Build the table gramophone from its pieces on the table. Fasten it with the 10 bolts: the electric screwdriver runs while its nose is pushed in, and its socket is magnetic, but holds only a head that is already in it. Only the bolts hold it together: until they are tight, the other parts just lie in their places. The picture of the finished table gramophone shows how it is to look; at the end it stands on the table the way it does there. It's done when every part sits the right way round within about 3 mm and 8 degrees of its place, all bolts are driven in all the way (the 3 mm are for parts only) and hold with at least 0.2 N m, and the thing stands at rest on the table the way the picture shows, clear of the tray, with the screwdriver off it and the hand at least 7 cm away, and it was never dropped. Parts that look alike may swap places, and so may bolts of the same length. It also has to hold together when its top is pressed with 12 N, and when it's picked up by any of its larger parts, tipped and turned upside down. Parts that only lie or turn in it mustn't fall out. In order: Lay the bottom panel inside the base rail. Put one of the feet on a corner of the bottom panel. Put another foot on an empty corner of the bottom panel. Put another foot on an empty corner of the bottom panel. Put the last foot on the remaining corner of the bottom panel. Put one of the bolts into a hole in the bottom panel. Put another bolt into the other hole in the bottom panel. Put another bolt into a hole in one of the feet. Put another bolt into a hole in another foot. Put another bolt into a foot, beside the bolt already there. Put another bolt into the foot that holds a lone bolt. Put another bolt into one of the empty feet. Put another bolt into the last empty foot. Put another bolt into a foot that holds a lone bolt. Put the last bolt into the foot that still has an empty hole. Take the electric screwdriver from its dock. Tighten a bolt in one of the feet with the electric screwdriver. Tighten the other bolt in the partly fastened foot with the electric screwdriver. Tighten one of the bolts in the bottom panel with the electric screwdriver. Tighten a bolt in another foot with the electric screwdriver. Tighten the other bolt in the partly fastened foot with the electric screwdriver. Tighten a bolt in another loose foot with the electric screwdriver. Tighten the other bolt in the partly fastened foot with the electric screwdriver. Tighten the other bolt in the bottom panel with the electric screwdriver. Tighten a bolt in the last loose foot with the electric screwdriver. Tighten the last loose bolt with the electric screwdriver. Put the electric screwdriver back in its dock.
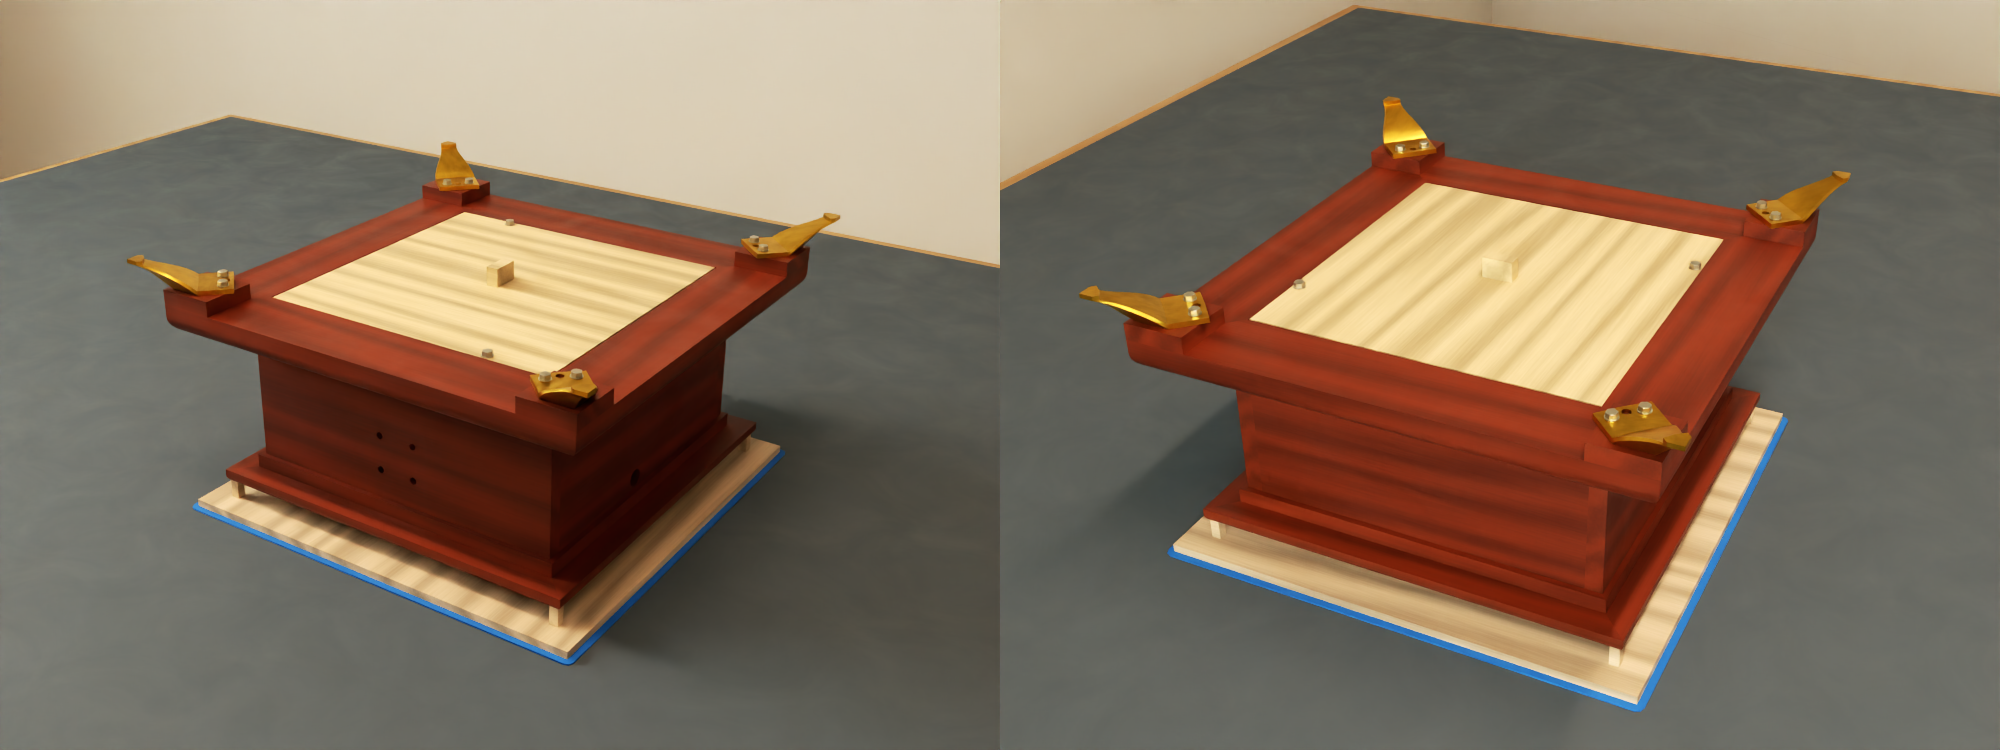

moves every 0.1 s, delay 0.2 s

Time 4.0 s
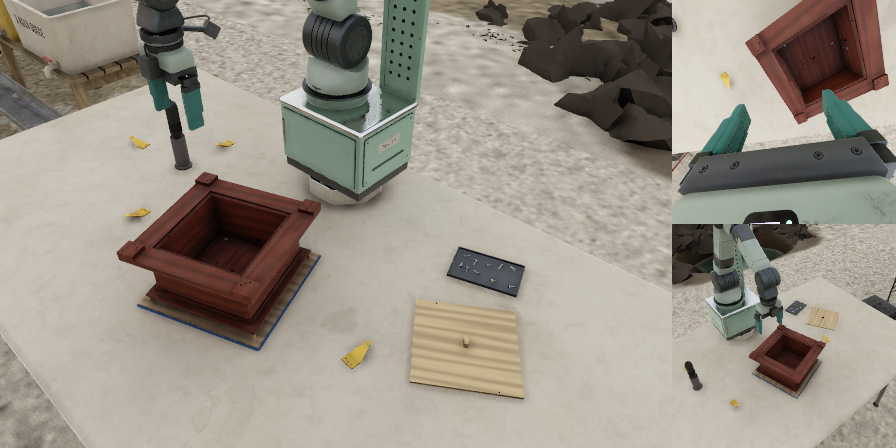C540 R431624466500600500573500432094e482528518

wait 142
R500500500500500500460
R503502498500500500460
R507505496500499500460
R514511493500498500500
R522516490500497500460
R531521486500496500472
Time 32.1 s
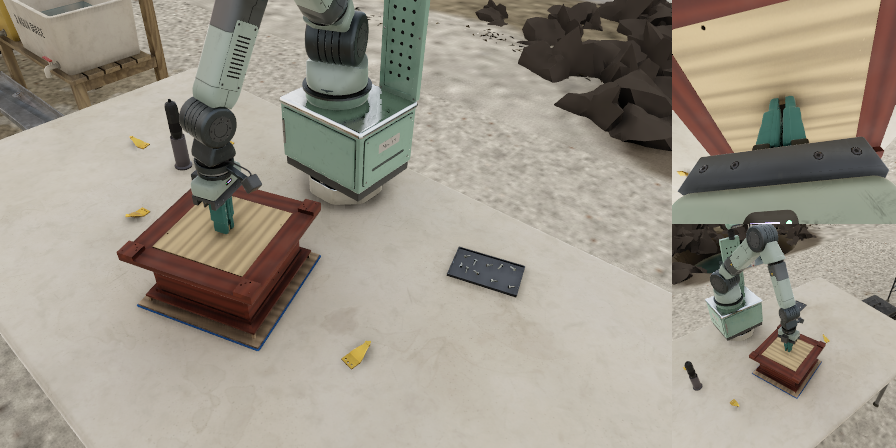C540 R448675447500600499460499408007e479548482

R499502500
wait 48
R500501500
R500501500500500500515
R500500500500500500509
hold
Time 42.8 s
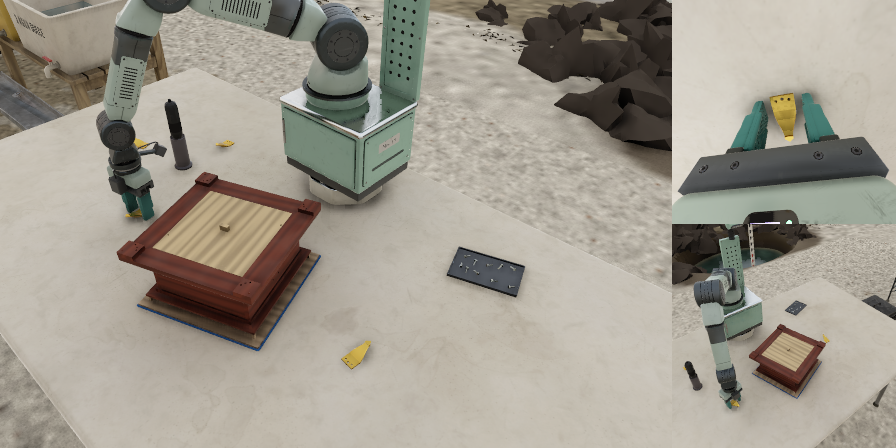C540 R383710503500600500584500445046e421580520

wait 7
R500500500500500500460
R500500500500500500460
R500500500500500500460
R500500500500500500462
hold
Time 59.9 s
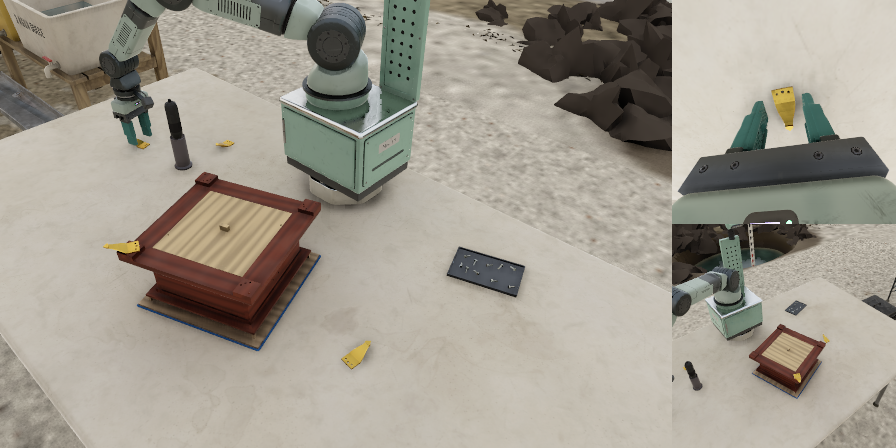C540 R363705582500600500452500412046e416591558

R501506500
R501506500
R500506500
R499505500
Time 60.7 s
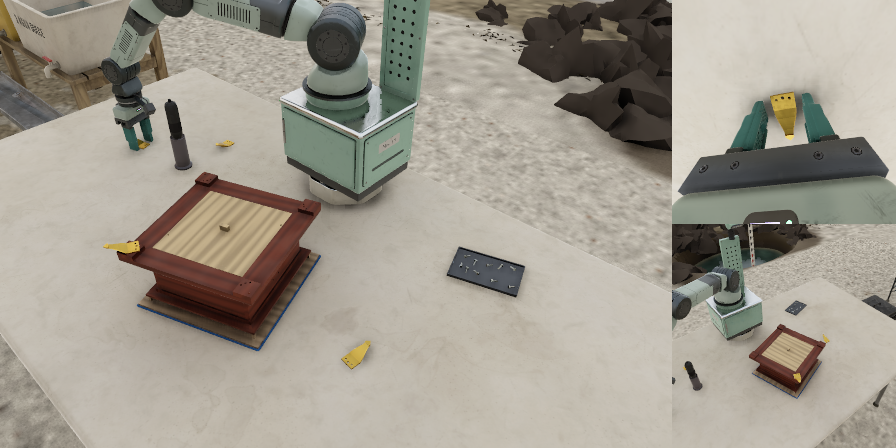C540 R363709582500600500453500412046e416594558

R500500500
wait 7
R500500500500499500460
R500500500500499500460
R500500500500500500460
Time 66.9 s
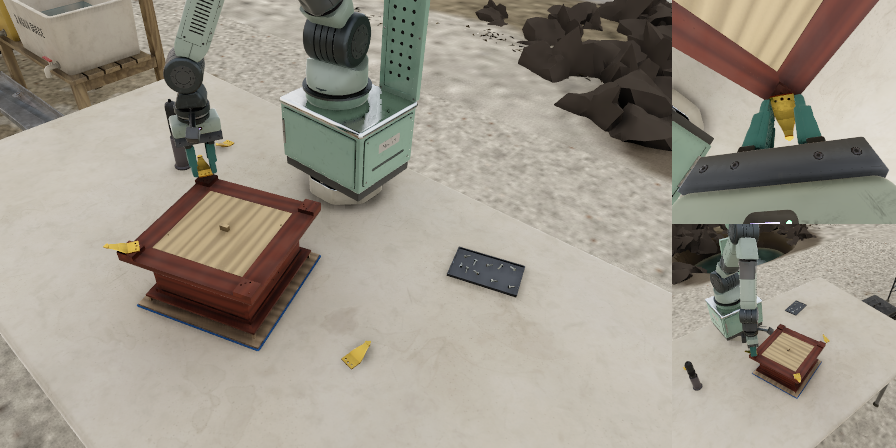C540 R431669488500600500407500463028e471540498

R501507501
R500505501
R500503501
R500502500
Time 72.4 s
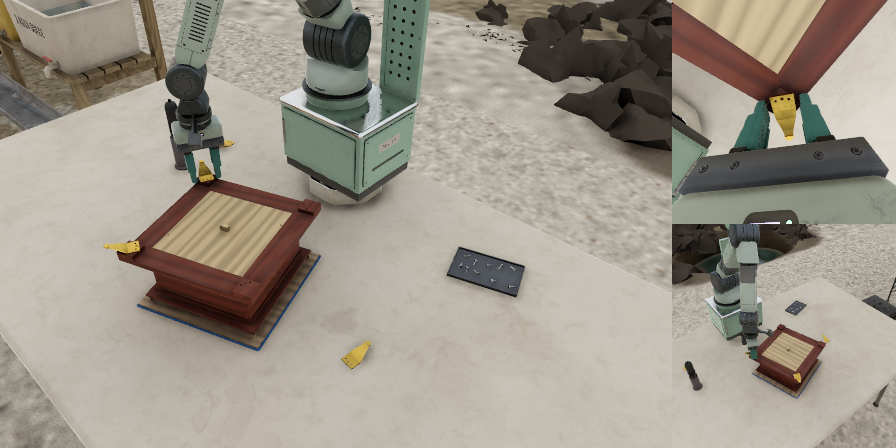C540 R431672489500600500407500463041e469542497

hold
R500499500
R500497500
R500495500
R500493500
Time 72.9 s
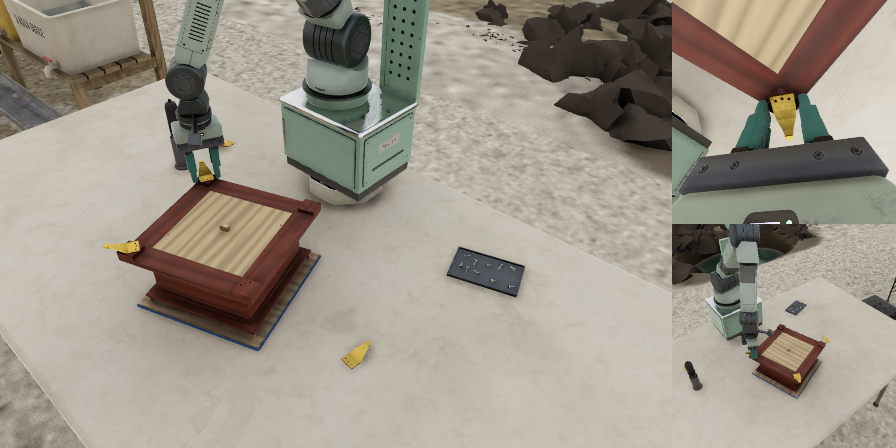C540 R431672489500600500407500463038e469541497

R500489500500500500508
R500484502
R500482508501495499500
R500485520505483496500
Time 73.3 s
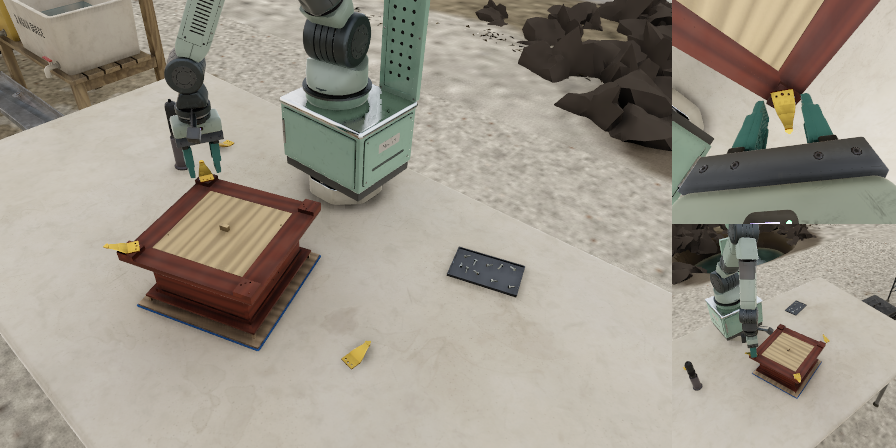C540 R431667489500600500407500463046e473539499

R499489531507474494500
R498492537506471493500
R498495541505471492500
R498496543503470491500
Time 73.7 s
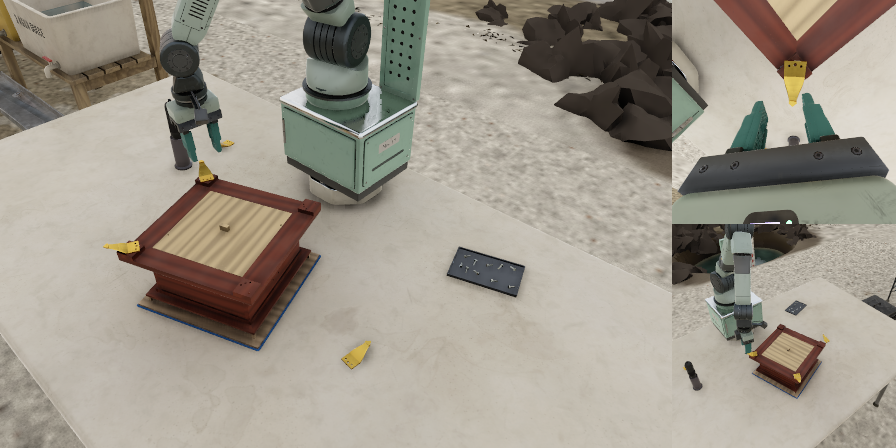C540 R431662501506599509424510435046e473536504

R497498543501471491500
R497501544500472492500
R498503544499472492500
R498505543497473493500
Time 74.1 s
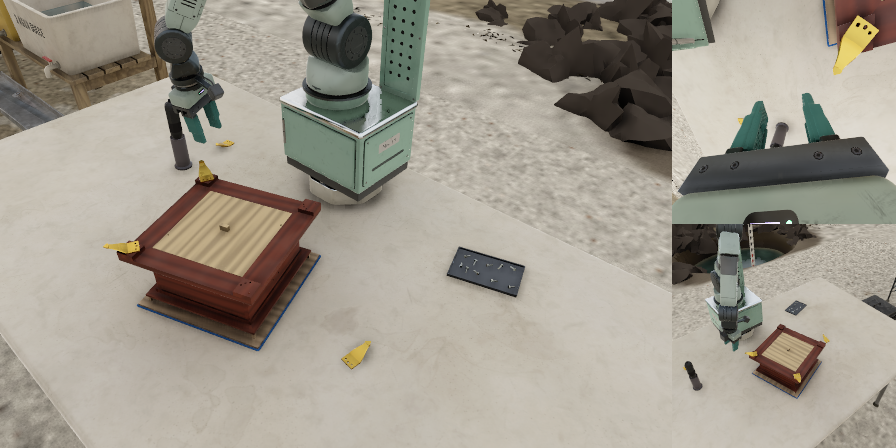C540 R430661520513598515462519410046e467535513

R498507544496472493500
R498510543495472494500
R497512542494473495500
R496513541493474496500
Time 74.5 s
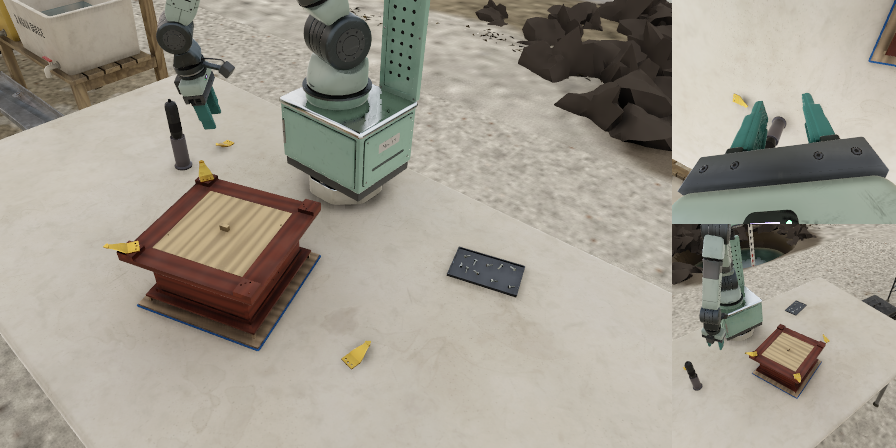C540 R429664539517597516504515401046e459536523

R495515541492473497500
R496518540492473498500
R496521540492474500500
R496523539492474502500
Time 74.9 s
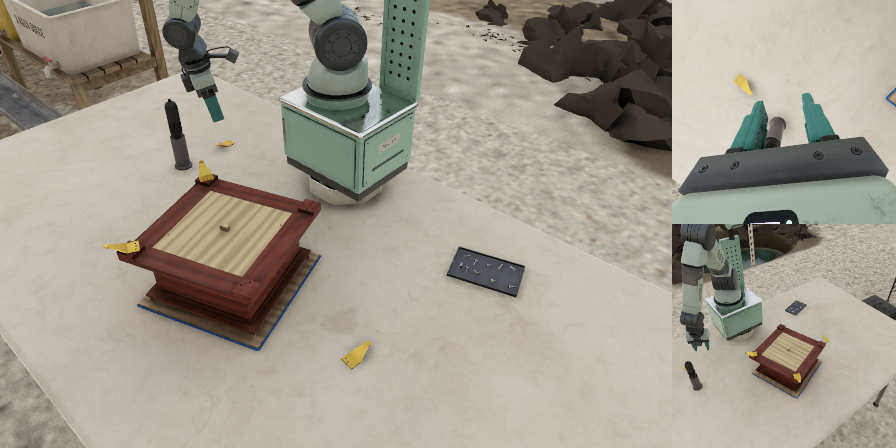C540 R427671557517598511543503410046e450540538

R497526536493474503500
R497530534494474505500
R497534531494476506500
R496539528495477507500
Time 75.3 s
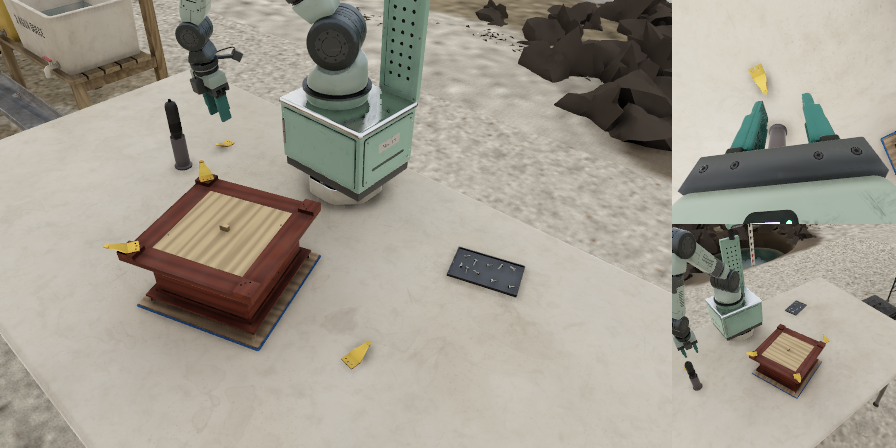C540 R425682573509599505574496433046e444547559

R496540521496481507500
R497535512498489504500
R498527506500495502500
R499515502
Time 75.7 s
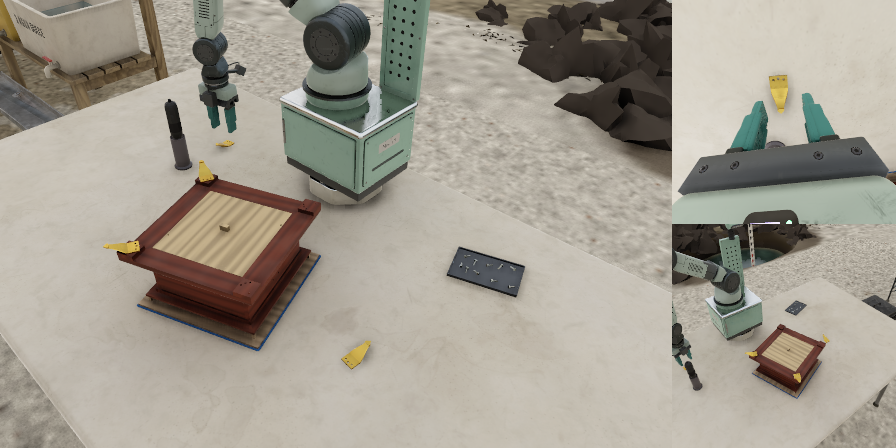C540 R424699582501600500590499455046e439560576

R499506500500500500500
hold
hold
hold
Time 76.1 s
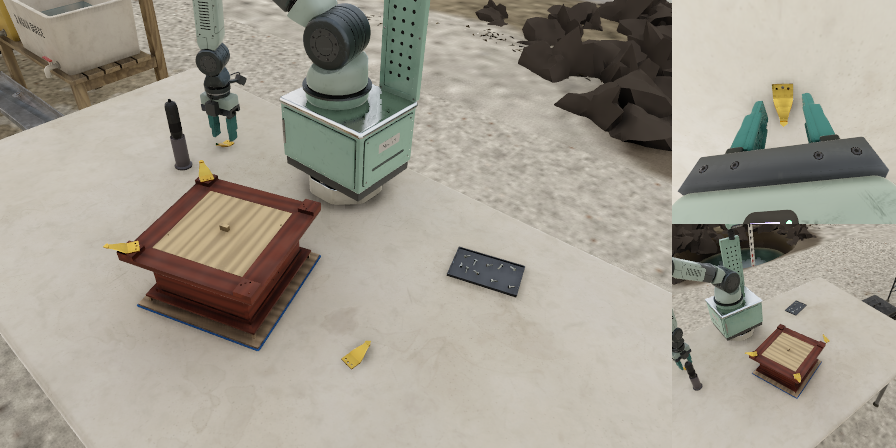C540 R423703582500600500590500457046e436564577

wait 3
R500501500500501500500
R500503501500503500500
R500504501500504500500
R501505501500505500500
R501505501500505500500
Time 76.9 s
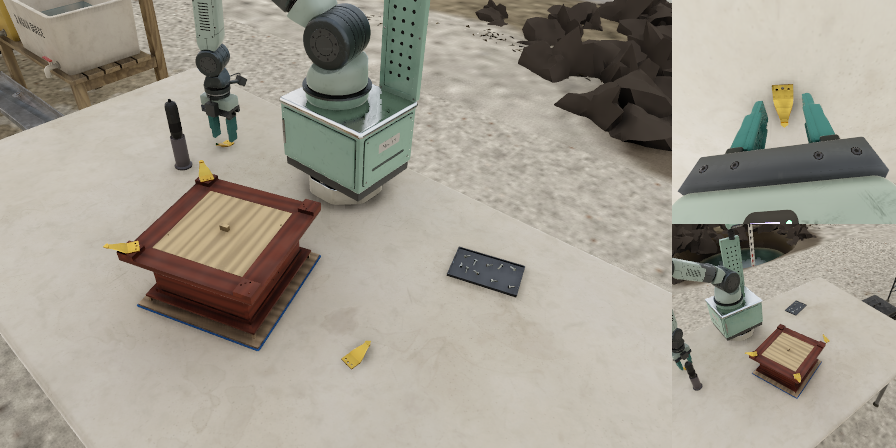C540 R423704582500600500589500453046e436565577

R500505502500505500500
R500505502500505500500
R500506502500506500500
R500506501500504500500
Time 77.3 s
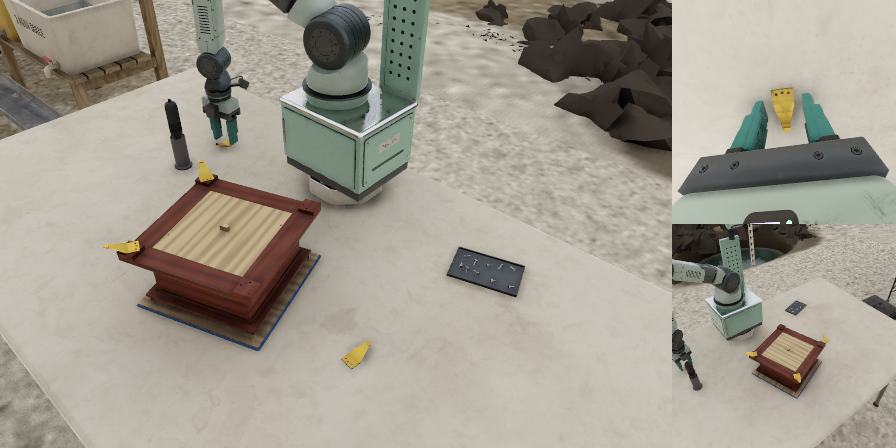C540 R424706583500600500585499447046e435567578

R500506501
R500504500
R500503500
R500503500
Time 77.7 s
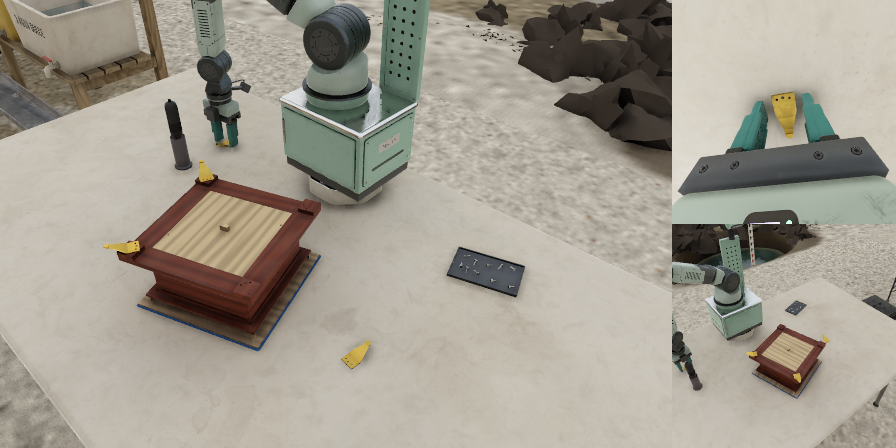C540 R424709583500600500583499444046e433569579

R500503500
R500503500
R500502500
R500500500
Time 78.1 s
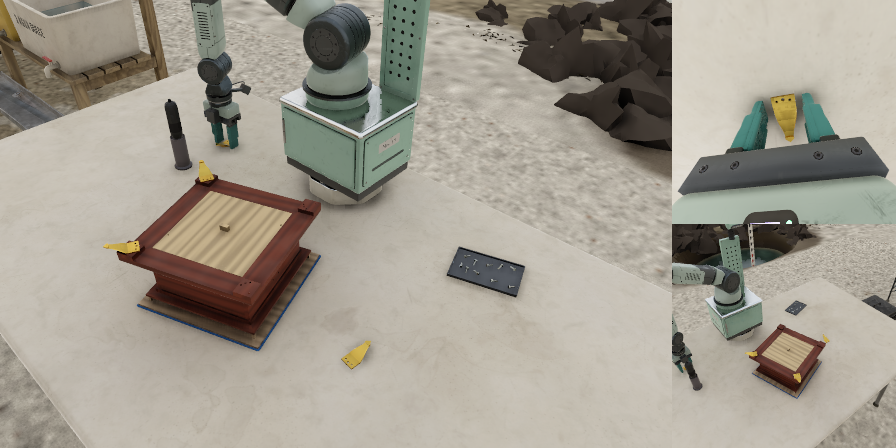C540 R424710583500600500583500444046e433570579

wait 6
R500500499
R500500499500500500460
R500500500500500500460
R500500500500500500460
R500500500500500500469
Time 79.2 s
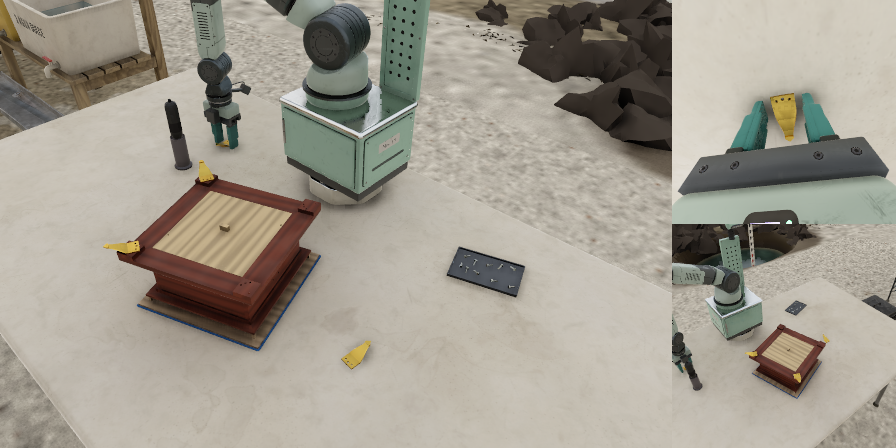C540 R424710583500600500583500444038e433570579

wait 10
R500499500
R500497500
R500493500
R501489500
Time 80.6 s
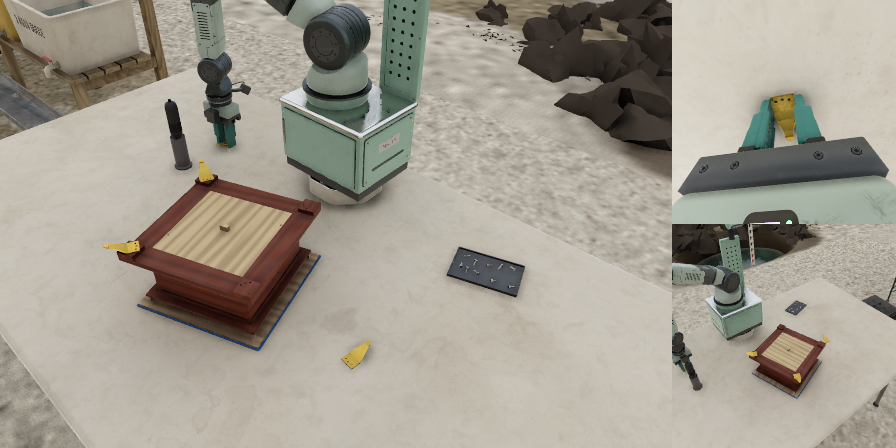C540 R424709583500600500583500444028e433570579

R504476495501496497500
R508463488502490494500
R513460480502484489500
R518465474501480486500
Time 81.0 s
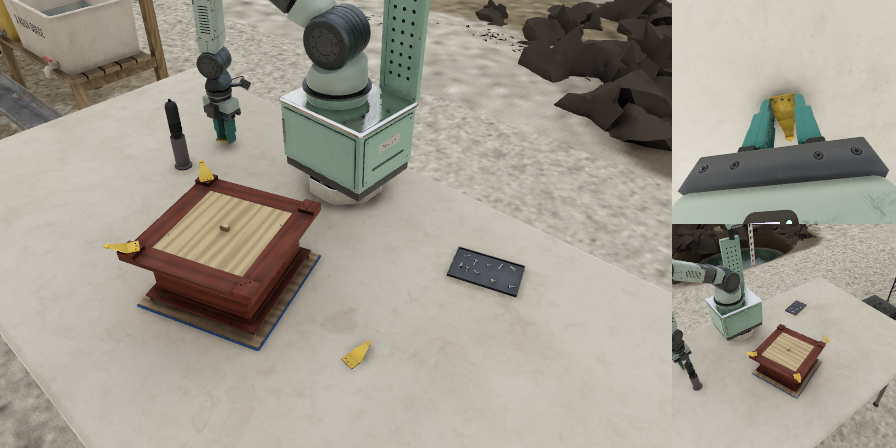C540 R425702582503600501585498447028e437560573

R522471469500478484500
R523474466500477484500
R524477464498477485500
R526480464497478485500
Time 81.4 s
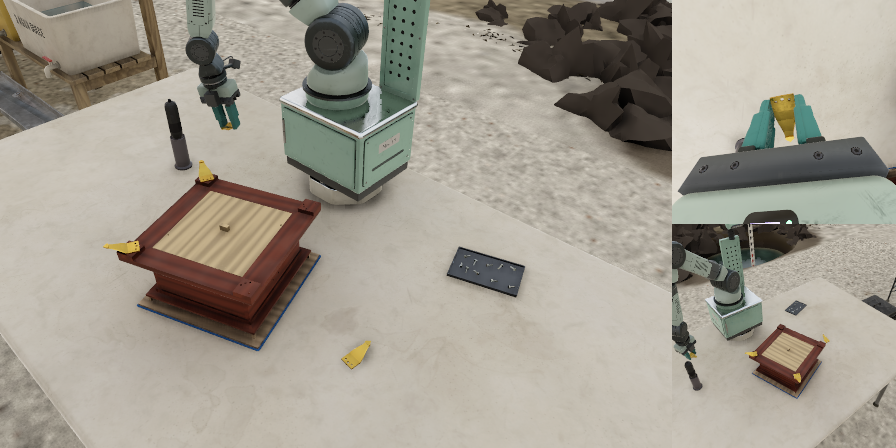C540 R433687570522597506595480475028e441550558

R525482463495479486500
R524483461494479487500
R524485458493479488500
R524487456492480489500
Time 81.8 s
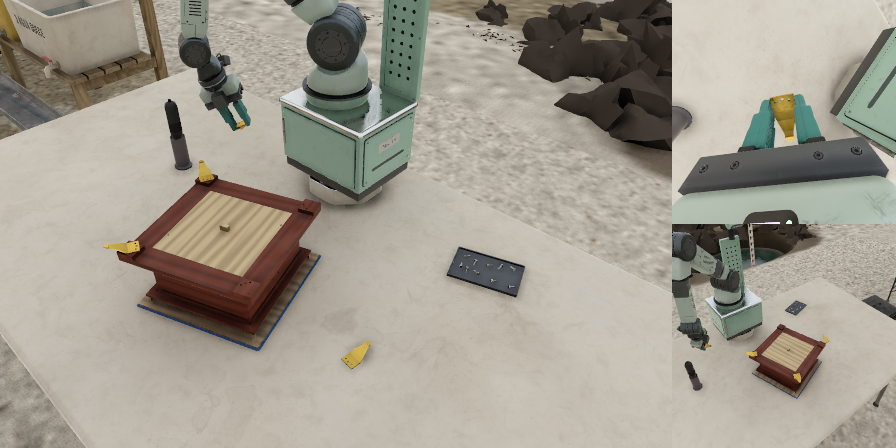C540 R444678554539591512591460508028e444546550

R523489455491480490500
R522490455490480491500
R522492456489481493500
R524492454488481495500
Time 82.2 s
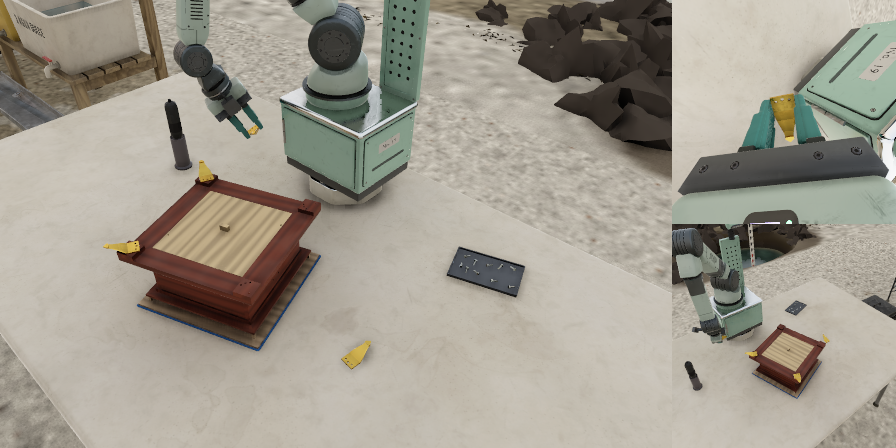C540 R454672535548586516577450540028e444544542

R524493456487481497500
R523495456486480498500
R522496456486480500500
R522496455487480502500
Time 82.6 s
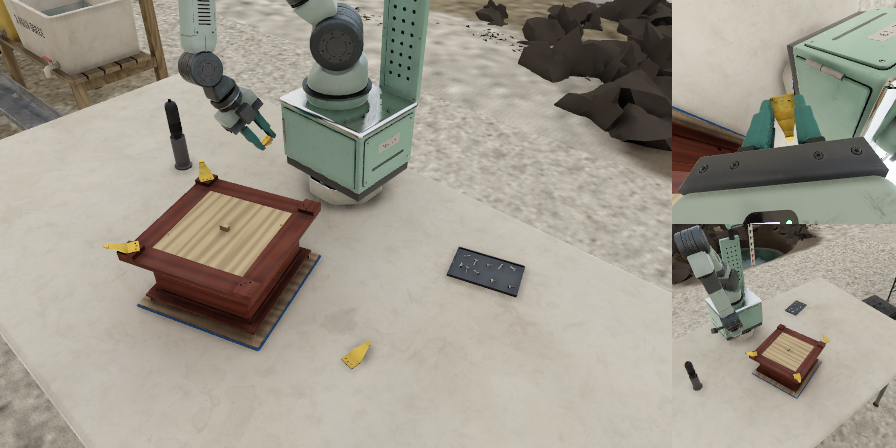C540 R465669516549585516557455569028e445544536

R522497455487479504500
R520498458487479505500
R520499457486478507500
R519500457487478509500
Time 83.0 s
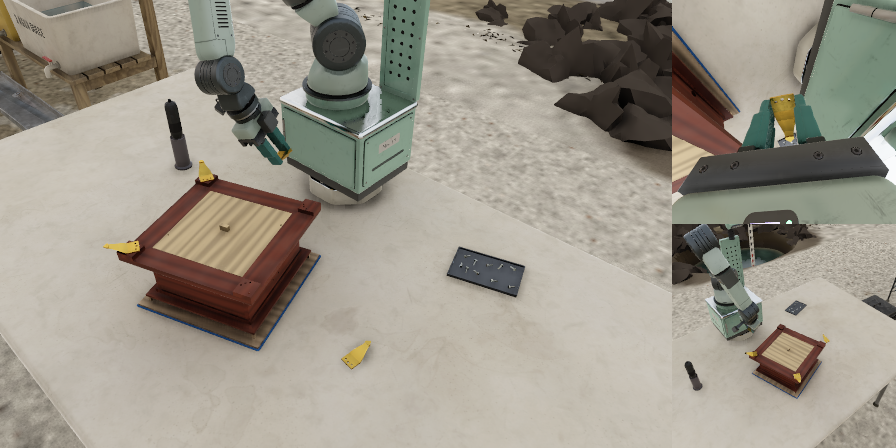C540 R474668497542590514532471590028e449542526

R517500459488477510500
R516500458488476512500
R516501460489475513500
R514501464491475514500
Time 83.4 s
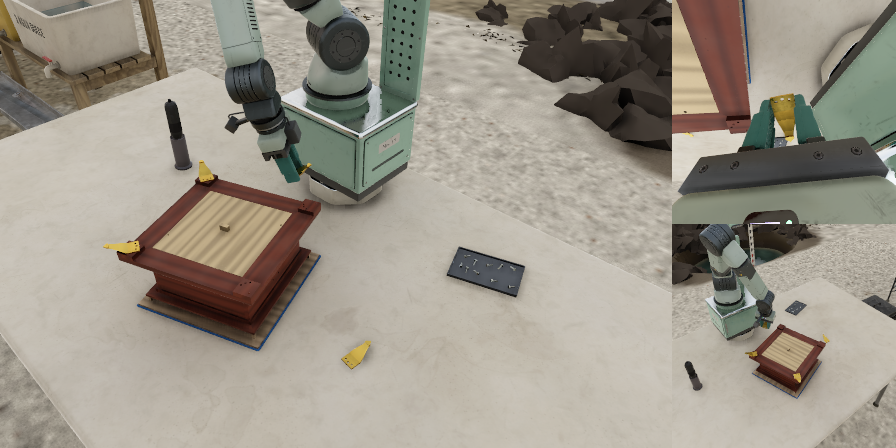C540 R483667479525597508501491600028e458540512

R511501472493479513500
R509501479495484511500
R504502489497492506500
R501503497499497502500
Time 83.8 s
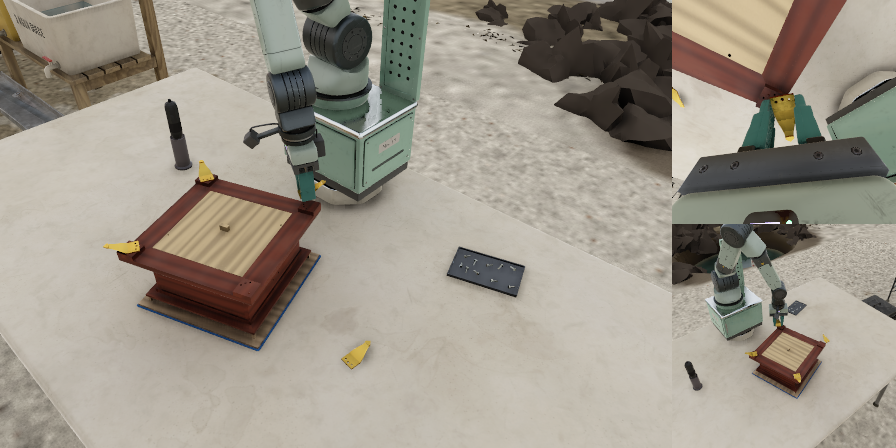C540 R488668465504600501468500595028e474538500

hold
R500501500
hold
hold
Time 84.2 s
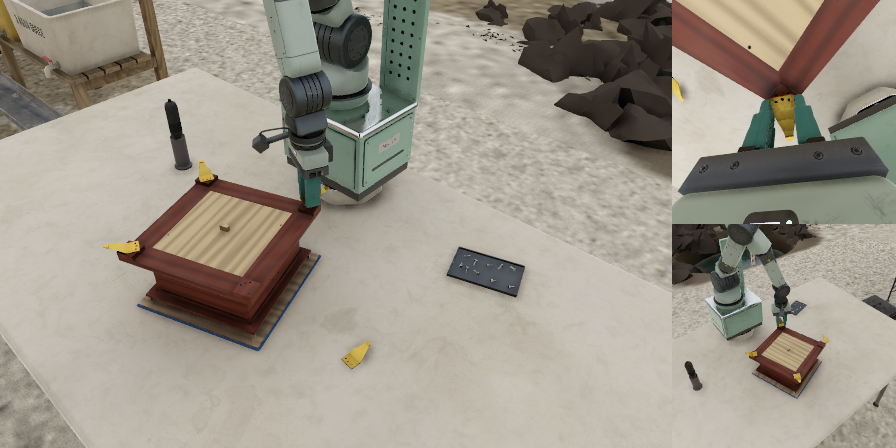C540 R489669464500600500463500593028e475538499

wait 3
R500504500
R500508500
R499507500
R499504500
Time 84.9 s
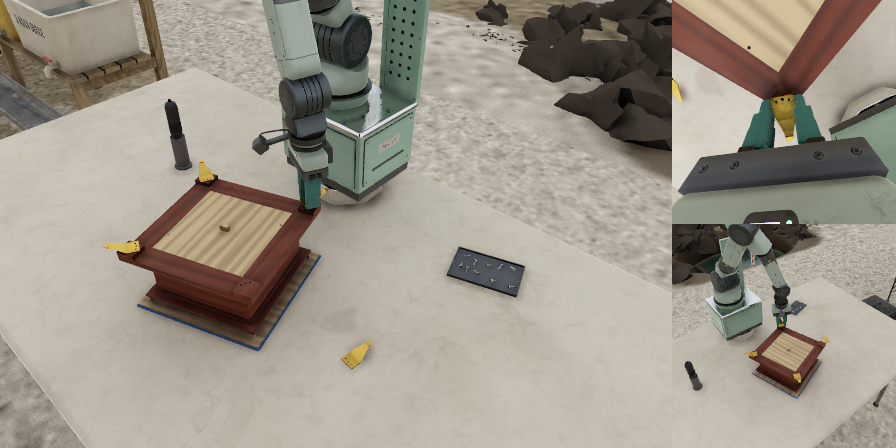C540 R489671463500600500463500593028e475539497

R500503500
R500503500
hold
R499502500
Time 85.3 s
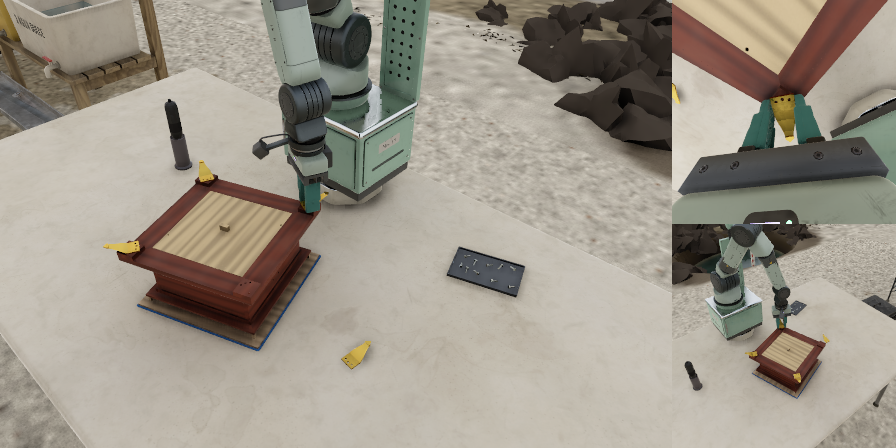C540 R489672463500600500463500593028e475540495

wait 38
R499501500
hold
R499500500
R499500500500500500515
R499500500500500500510
hold
hold
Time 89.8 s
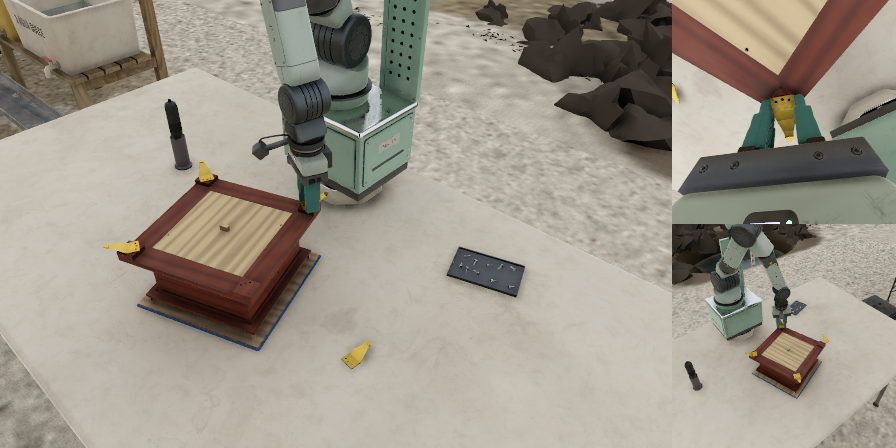C540 R489672463501600500463500593031e475540495

hold
R500499500
R501497499
R501494500
R501492500500500500508
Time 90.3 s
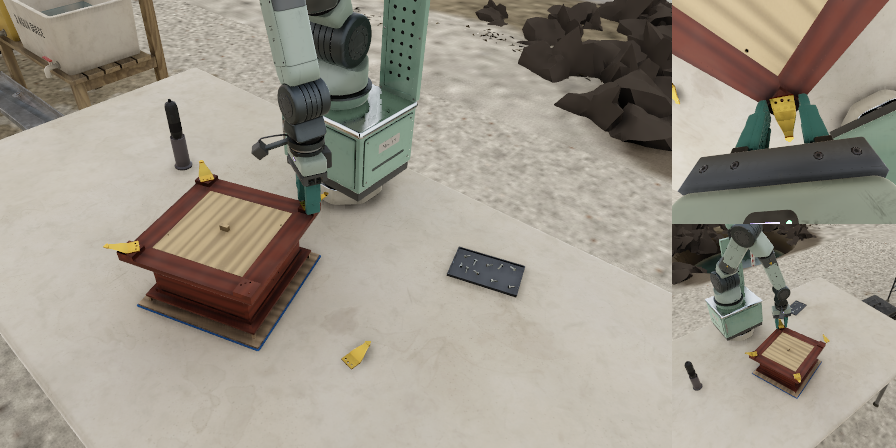C540 R489672463500600500463500593038e475540496

R501487500
R501482499
R507481488500497500500
R516484472500492500500
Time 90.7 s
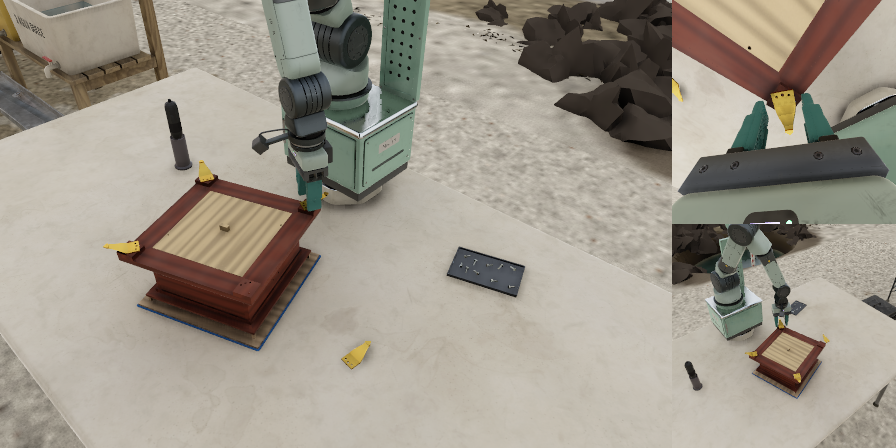C540 R489667463500600500463500593046e475537501

R521492460500491500500
R521500453500492500500
R518508451500493500500
R516513449500494500500
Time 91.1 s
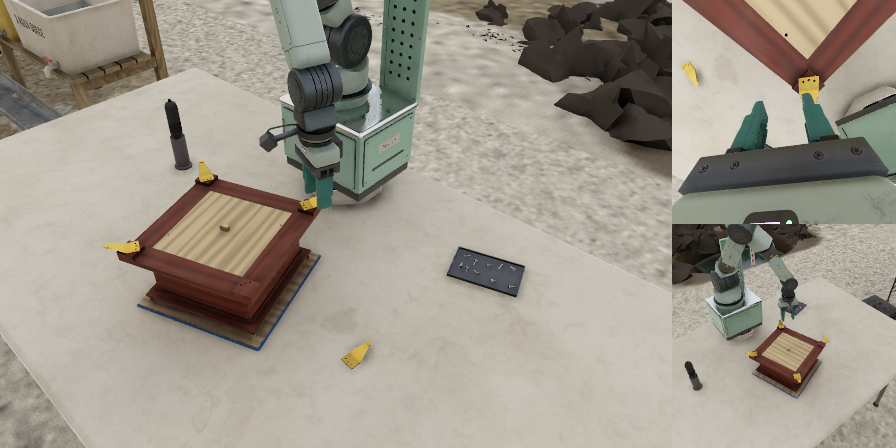C540 R496662450500600500454500589046e475540494

R513517450500495500500
R512520450500495500500
R511524452499495500500
R511528455499496500500
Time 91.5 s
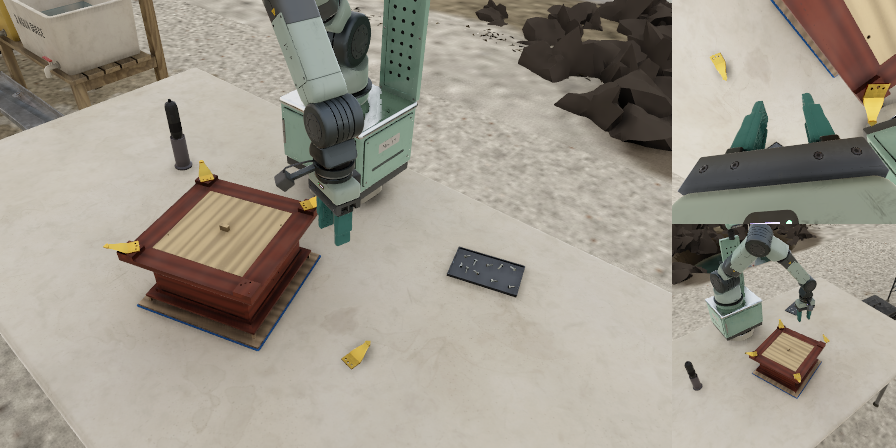C540 R503668428500600501446499584046e475554477

R510531458499496500500
R509535459499496500500
R507540463499497500500
R506543468499497500500
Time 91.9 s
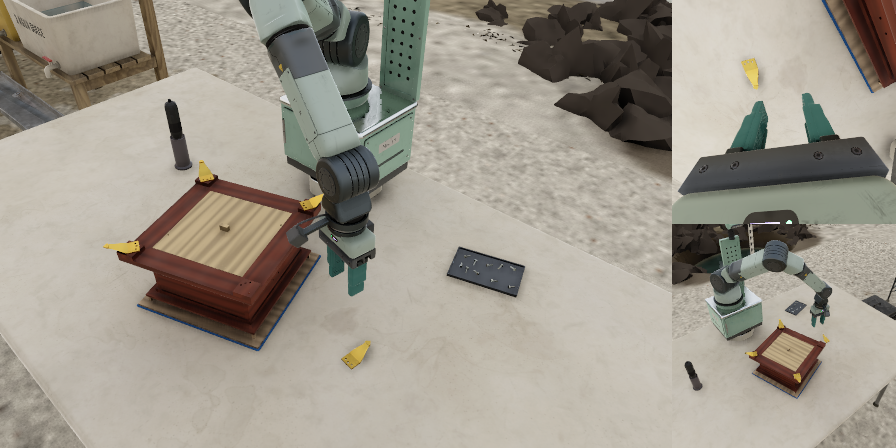C540 R507681409500600501441500581046e478573463

R504542476499497500500
R501536487
R500526494
R500513498
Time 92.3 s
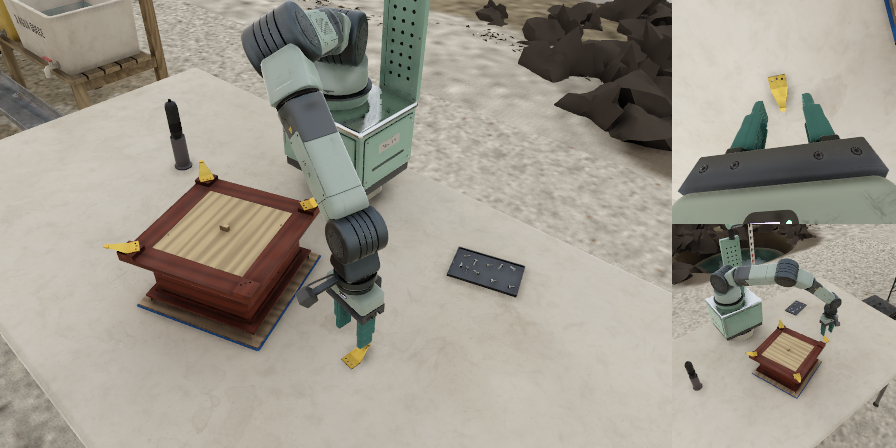C540 R510700397500600501437499578046e482591454

R499505499
hold
R500500500
hold
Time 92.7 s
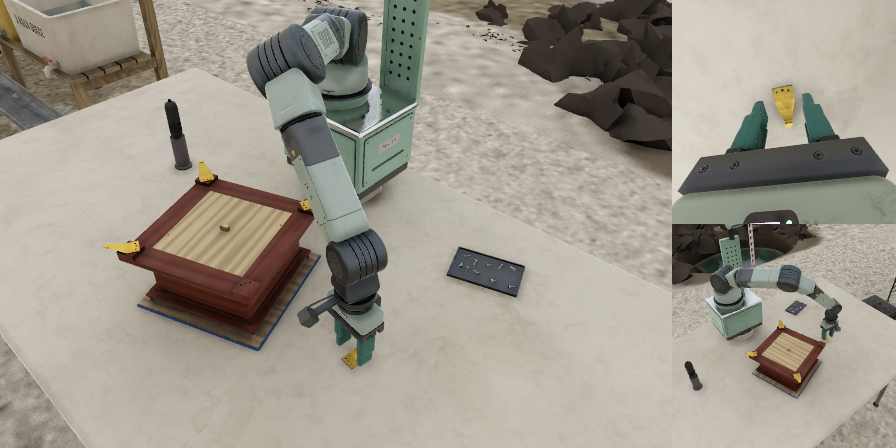C540 R510704396500600500437500578046e482593453

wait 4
R500502500
R500504500
R500506500
R500505500500499500500
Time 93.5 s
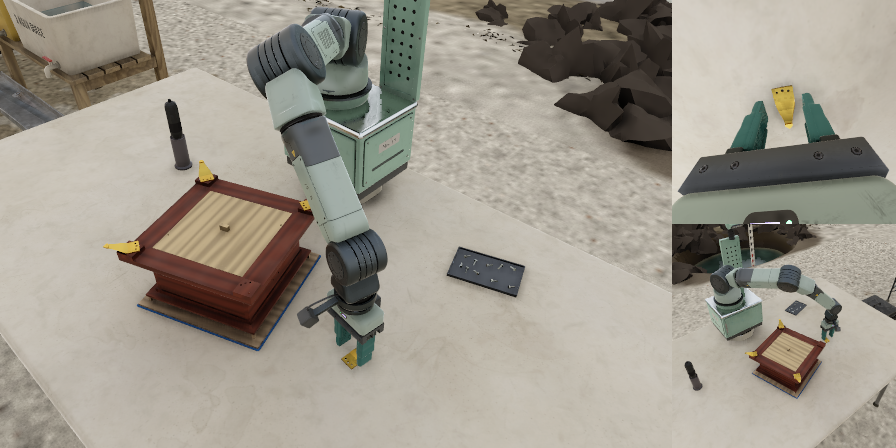C540 R510704396500600500437500578046e483594453

R500505500
R500505500
R499506500
R500506500
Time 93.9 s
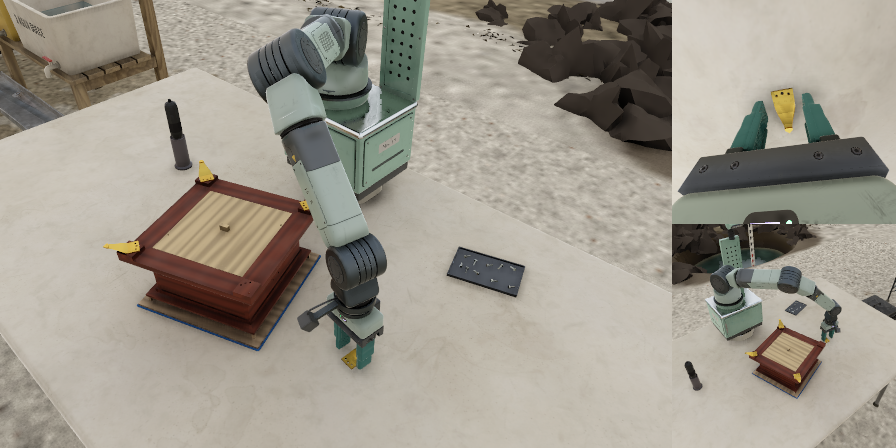C540 R510706396500600500437500577046e483596453

R500505500
R500504500
R500503500
R501503500
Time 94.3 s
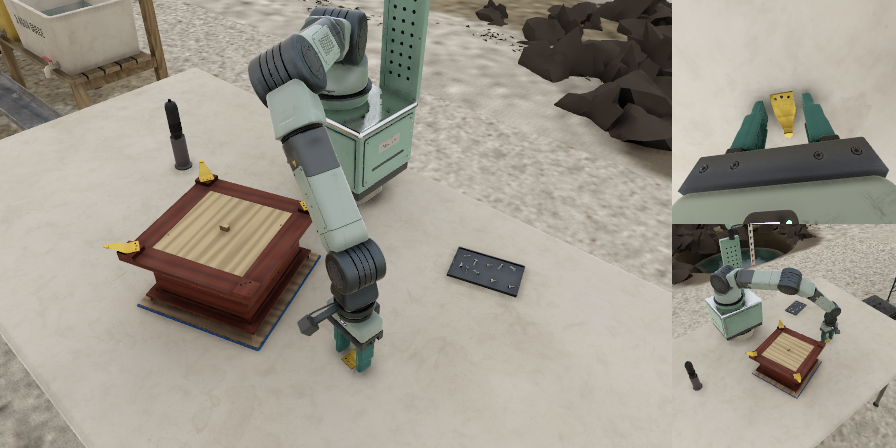C540 R510709396500600500437500577046e483597452

R500503500
R500503500
R500500500
hold
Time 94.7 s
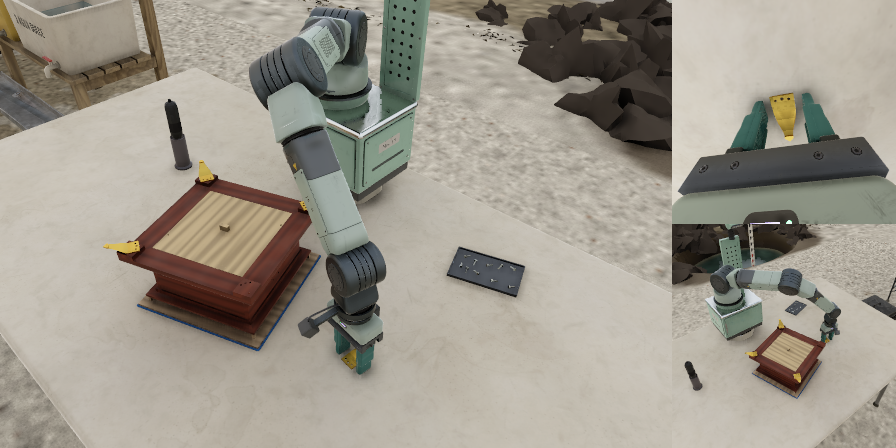C540 R510710396500600500437500577046e483598452

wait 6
R500500500500500500460
R500500500500500501460
R500500500500500501460
R500500500500500500465
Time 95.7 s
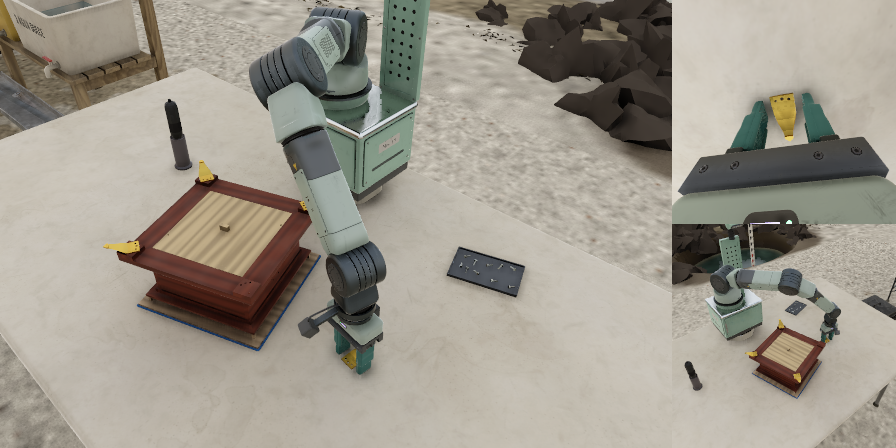C540 R510710396500600500437500577035e484598452

R499500500
hold
hold
hold
